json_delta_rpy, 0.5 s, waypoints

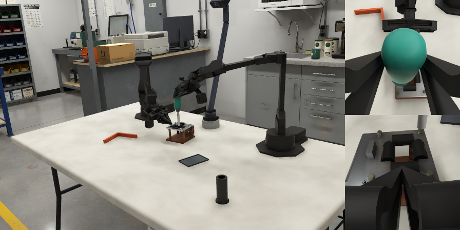R 271 -52 83, -14 87 -47, 99 16 0, 0. L 287 33 245, 8 -78 -62, -99 -10 0, 34. Camera 1430 1217 632, -65 -70 -28, -72 69 -6

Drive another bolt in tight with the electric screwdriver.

{"right": {"position": {"x": 0.0, "y": -0.1, "z": 0.0}}, "left": {"position": {"x": 0.0, "y": 0.0, "z": 0.1}, "rotation": {"roll": 0.1, "pitch": 0.0, "yaw": -0.1}, "grip": 0.36}}
